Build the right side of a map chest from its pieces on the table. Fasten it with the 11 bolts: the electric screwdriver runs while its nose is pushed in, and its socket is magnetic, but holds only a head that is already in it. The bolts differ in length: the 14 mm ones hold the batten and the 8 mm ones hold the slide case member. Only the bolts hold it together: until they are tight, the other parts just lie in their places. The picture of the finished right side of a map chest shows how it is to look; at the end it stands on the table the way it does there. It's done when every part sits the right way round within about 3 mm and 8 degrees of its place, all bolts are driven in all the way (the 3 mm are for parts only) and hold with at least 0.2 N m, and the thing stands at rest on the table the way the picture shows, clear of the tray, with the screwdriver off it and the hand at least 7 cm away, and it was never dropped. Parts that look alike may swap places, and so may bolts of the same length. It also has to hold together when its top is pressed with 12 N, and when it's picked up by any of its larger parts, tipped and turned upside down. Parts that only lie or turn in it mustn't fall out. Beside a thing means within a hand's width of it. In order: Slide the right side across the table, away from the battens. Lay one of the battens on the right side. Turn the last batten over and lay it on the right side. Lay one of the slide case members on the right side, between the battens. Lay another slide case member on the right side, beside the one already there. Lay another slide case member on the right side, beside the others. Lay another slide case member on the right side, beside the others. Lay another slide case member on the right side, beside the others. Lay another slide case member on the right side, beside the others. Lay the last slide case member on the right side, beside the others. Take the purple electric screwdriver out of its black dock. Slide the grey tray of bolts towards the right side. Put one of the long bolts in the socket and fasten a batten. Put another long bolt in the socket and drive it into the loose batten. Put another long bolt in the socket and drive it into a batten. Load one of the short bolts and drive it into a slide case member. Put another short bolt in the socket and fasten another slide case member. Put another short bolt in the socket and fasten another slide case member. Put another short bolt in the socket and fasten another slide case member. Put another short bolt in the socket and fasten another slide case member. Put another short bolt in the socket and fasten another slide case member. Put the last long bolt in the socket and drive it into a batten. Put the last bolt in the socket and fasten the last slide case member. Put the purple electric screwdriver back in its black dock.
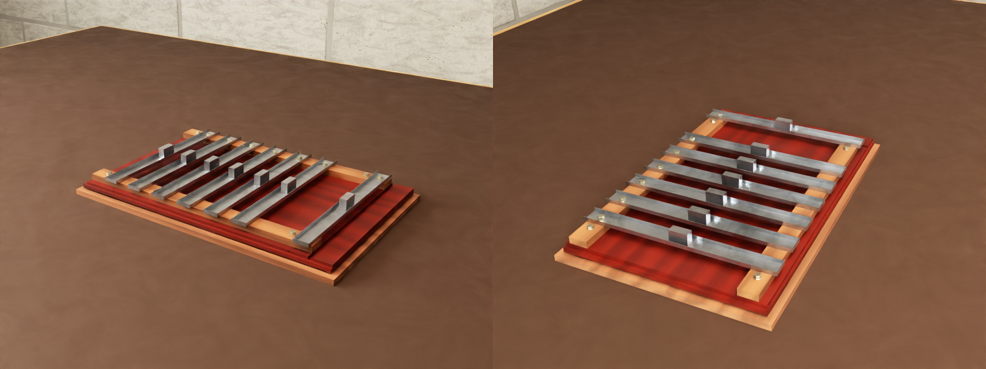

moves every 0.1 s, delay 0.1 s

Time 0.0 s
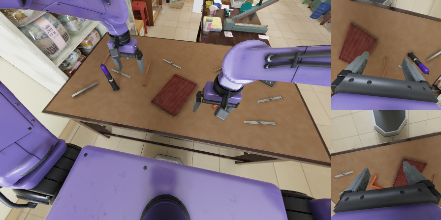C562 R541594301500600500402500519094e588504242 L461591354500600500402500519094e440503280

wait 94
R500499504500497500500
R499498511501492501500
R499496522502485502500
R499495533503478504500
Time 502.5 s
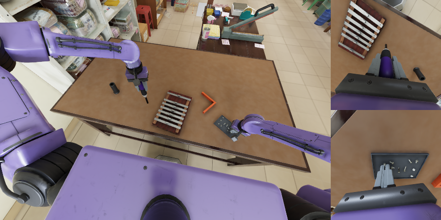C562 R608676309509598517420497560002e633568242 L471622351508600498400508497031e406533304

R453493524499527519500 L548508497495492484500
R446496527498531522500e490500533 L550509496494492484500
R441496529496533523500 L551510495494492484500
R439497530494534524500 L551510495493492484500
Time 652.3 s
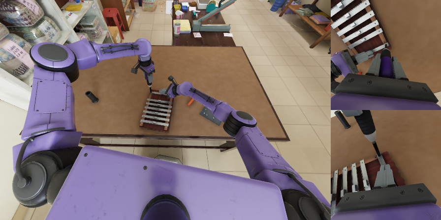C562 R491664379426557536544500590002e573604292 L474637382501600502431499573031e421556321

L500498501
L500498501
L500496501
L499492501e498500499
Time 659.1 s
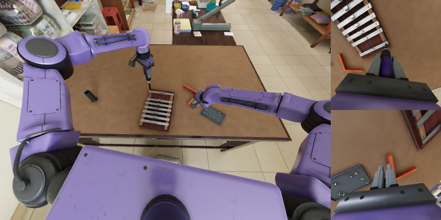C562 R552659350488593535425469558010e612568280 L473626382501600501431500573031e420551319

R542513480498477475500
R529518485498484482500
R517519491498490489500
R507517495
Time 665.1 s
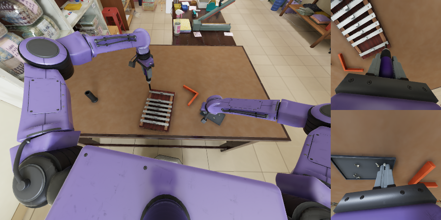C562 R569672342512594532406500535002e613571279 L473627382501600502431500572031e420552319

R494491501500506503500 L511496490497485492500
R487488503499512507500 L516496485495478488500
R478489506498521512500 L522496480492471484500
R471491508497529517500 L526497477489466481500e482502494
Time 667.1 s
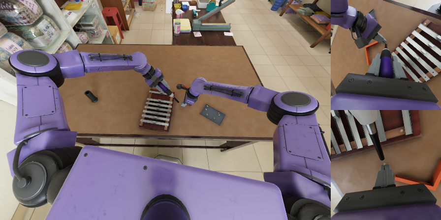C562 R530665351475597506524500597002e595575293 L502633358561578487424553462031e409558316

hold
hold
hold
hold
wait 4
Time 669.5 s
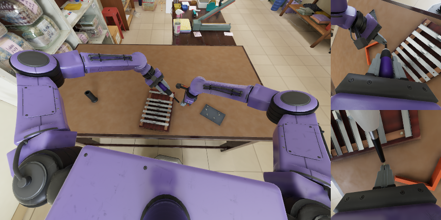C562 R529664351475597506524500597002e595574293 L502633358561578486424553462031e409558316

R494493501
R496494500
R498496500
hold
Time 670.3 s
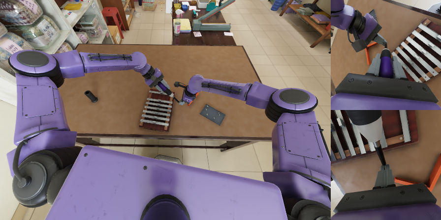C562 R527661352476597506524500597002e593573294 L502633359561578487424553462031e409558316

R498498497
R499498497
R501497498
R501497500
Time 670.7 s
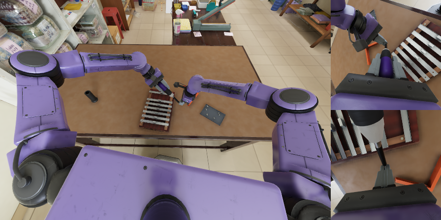C562 R526662352476597506524500597002e593572294 L502633358561578486424553462031e409558316

R501497502
R501498503
R499499503
R498500503
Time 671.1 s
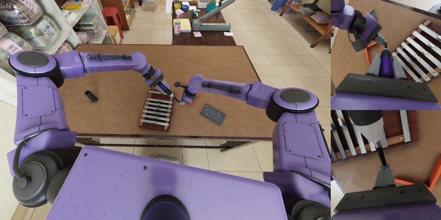C562 R527661352476597506524501597002e593572294 L502633358562577487425554462031e408558316

R497500502e499505500
R497500500
R497500498
R499499496
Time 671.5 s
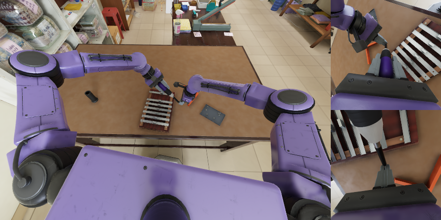C562 R526662352476597505524501597002e592574294 L502634359561578487424553462031e409558316

R499498496
R500498498
R500498500 L501500499504504498500
L501500500512513497500
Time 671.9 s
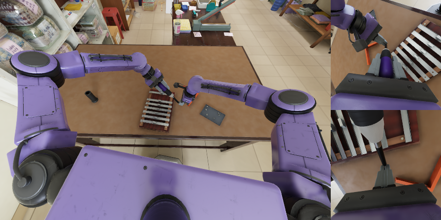C562 R526662352476597506524500597002e593574294 L502634358561578486424553463031e409558316

R499498501 L501500500521525494500e494514499
L501500500529535493500
L501500500534542491500
L501499500537546491500
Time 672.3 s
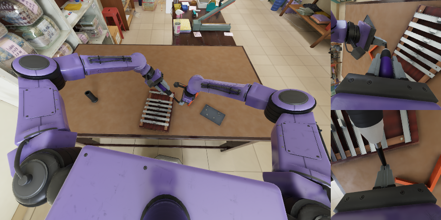C562 R526662352476597506524500597002e593574294 L502633358562577487422562497031e407561315

L501499500536545491500e494520498
L501499500533541491500
L501499499526531493500
L501499500516519495500
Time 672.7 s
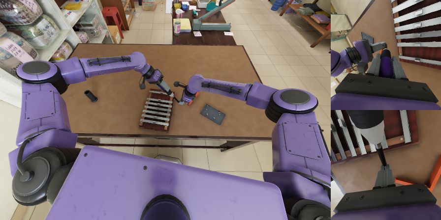C562 R526660352476597506524500597001e593573294 L502632358563577486441558556031e405565315

L501499499
hold
hold
R499499499
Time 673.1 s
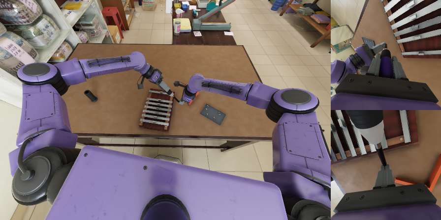C562 R526660352476597506524500597001e593573294 L502632358563576487450553569031e405567315

hold
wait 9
R499500499500500500514
R499500499500500500510
hold
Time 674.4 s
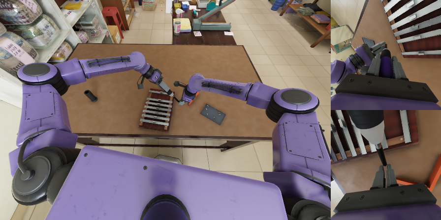C562 R526660352475597506524500597015e593573294 L502632358563576486450553568031e405567315

hold
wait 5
R502502499 L498497501
R504504499 L495494502501500501500
R506506499 L489490503501500503500
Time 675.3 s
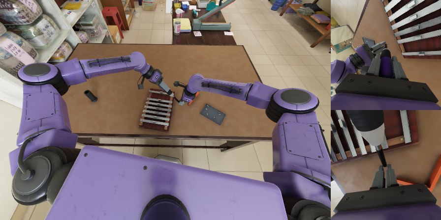C562 R526660352476597506524500597011e593573294 L502632358563576486450554568031e405567315

R506506499500500501495 L483486503502500506500
R500503500501500503500 L477483505503500511500
R492500502501500506500 L472481507504500515500
R479495504502499511500 L467481508505500520500
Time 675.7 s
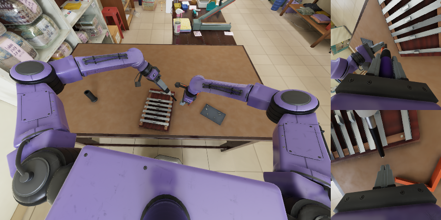C562 R528662352475597506524501597002e594574293 L498628359559580488447549569031e403564313

R468491507503499516500e500515499 L464483509505500523500
R455487510505498521500 L463487509506500526500
R446484512506498526500e496529498 L463490509506499527500e509475499
R441482513507498529500 L464494509506499526500
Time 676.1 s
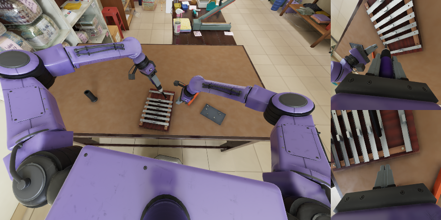C562 R519660354461592508523501597002e594577293 L487623362538592493438532571031e404554312

R440483513507498530500 L466498508506500525500
R445486513507499529500e485541496 L471502507505500521500
R450490514506499526500 L477505506504500517500
R461496512505500521500 L485507504503500511500
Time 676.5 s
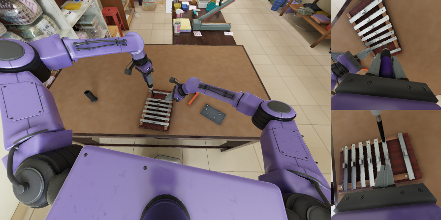C562 R500655358434574512520501598002e591588292 L476622365511599499432509572031e407548312

R471500509504500516500 L492506502502500506500
R482504505 L497504500
R490505502502500505500
R496504500
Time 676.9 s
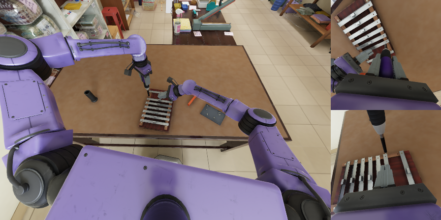C562 R489655361421559515519501598002e585599291 L472625366502600502431500572031e409547313

hold
R500501500
hold
hold
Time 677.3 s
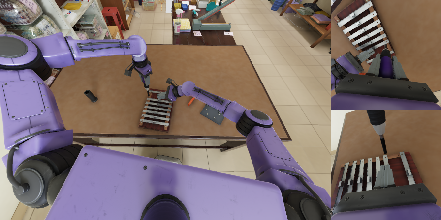C562 R488656361420558516519500598002e584600291 L472625366502600502431500572031e409547313

hold
L500499499500500501500
hold
hold
L500499500
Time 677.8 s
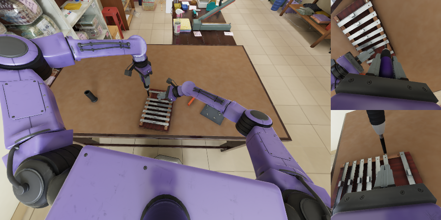C562 R488656361420558516519500598002e584600291 L472625366501600502431499572031e409547313

hold
hold
hold
hold
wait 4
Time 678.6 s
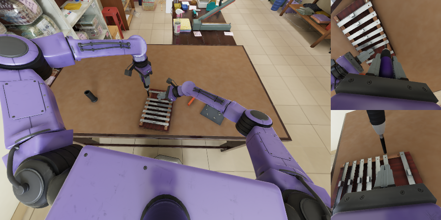C562 R488656361420558516519500598002e584600291 L472625366501600502431499572031e409547313

hold
hold
hold
hold
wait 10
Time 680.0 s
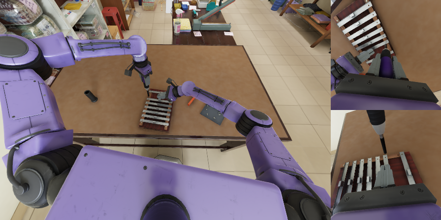C562 R488656361420558516519500598002e584600291 L472625366501600502431499572031e409547313

hold
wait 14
L500500499
R500502500 L499502499
R500505500 L498505498
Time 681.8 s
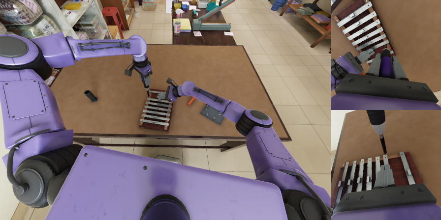C562 R488656361420558516519500598002e584600291 L472625366501600502431499572031e409547313

R500509501 L497508498
R500511501 L497510497
R500511500e495510497 L497511497e497508500
R500510500 L498510498
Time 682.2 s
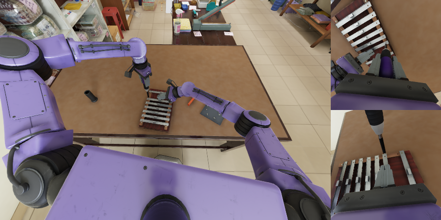C562 R488658362420558516519500598002e582601291 L471628365501600502431499572031e409548313

R500508500 L499508499
R500506500 L500506499
R500504500 L501504500
hold
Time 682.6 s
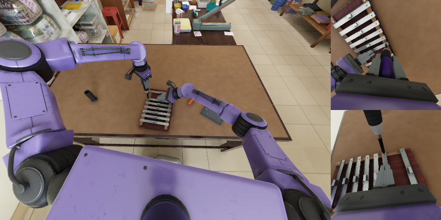C562 R488661362420558515519500598002e581604290 L471631365501600502431499572031e408550313

hold
hold
hold
hold
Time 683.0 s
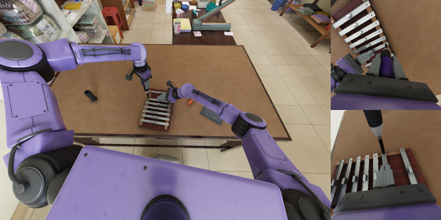C562 R488661362420557516519500598002e581604290 L471631365501600502431499572031e408550314

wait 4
R500502500 L500501499
R500503500 L500502499
L500504499
L500504500
L500504500
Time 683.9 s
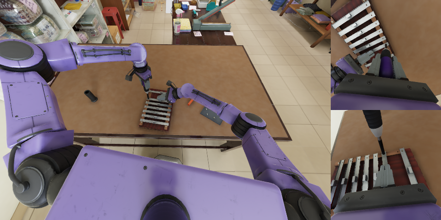C562 R488661362420557516519500598002e581604290 L471632365501600502431499572031e408550314

hold
L500504501
L500505501
hold
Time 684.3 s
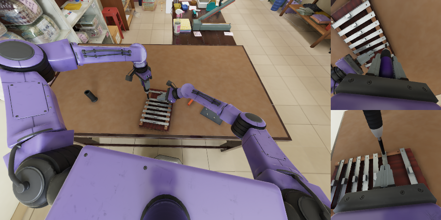C562 R488661362420557516519500598002e581604290 L471632365501600502431499572031e409550314

hold
hold
hold
hold
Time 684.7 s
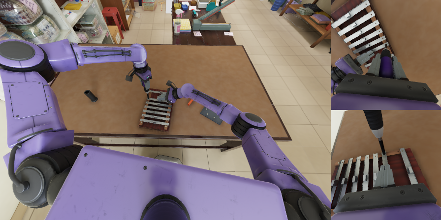C562 R488661362420557516519500598002e581604290 L471633365501600502431499572031e409550314

hold
hold
hold
L500504500
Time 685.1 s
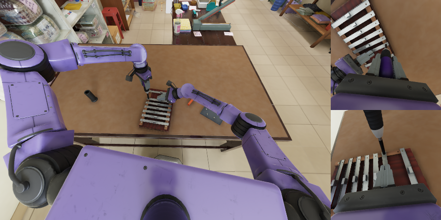C562 R488661362420557516519500598002e581604290 L471633365501600502431499572031e409550314

hold
hold
hold
hold
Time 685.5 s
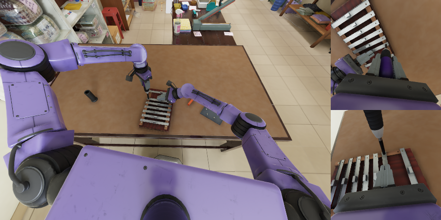C562 R488661362420557516519500598002e581604290 L471633365501600502431499572031e409550314

hold
L499504500
hold
hold
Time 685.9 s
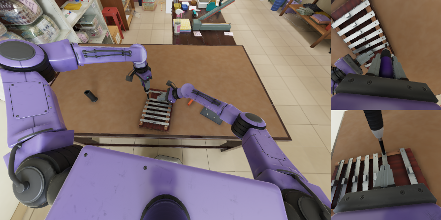C562 R488661362420557516519500598002e581604290 L471633365501600502431499572031e409550314

hold
hold
hold
hold
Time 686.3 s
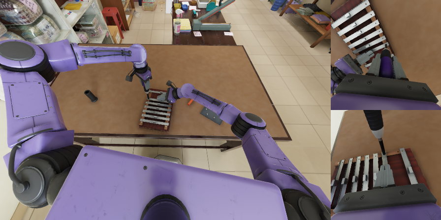C562 R488661362420557516519500598002e581604290 L471633365501600502431499572031e409550314

hold
hold
L500504500
L500505500
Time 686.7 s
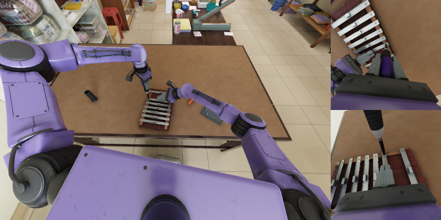C562 R488661362420557516519500598002e581604290 L471633365501600502431499572031e409550314

hold
L500505500
L500505500
hold
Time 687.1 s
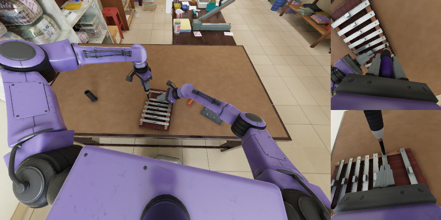C562 R488661362420557516519500598002e581604290 L471633365501600502431499572031e409550314

L499505500
hold
hold
hold
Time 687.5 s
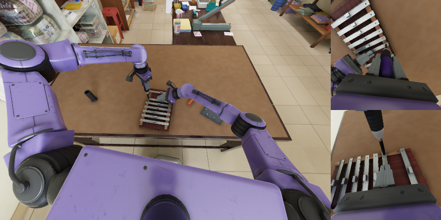C562 R488661362420557516519500598002e581604290 L471633365501600502431499572031e409551314

hold
hold
L500505500
L500505501
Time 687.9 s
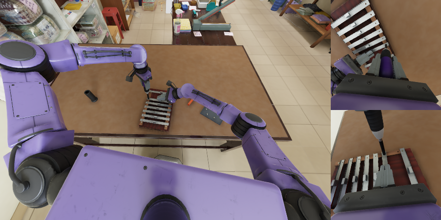C562 R488661362420557516519500598002e581604290 L471633365501600502431499572031e409551314

L500506501
hold
hold
hold
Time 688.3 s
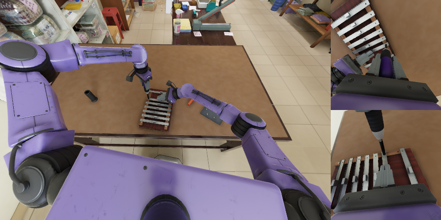C562 R488661362420557516519500598002e581604290 L471634366501600502431499572031e409551315

hold
hold
hold
hold
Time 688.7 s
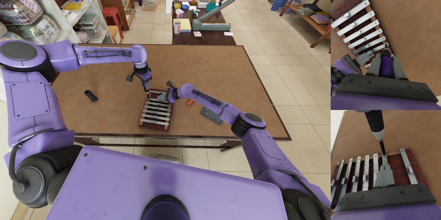C562 R488661362420557516519500598002e581604290 L471634366501600502431499572031e409551315

hold
hold
hold
hold
